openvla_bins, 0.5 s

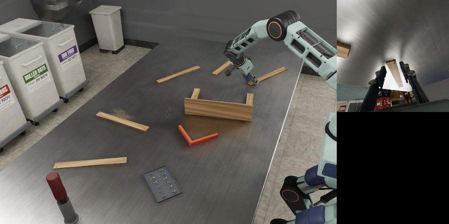R 455 -174 1593, 54 45 72, -54 -47 70, 47. Base. Camera 859, -6 -80 -59

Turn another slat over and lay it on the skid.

128 128 128 128 128 128 32 128 128 128
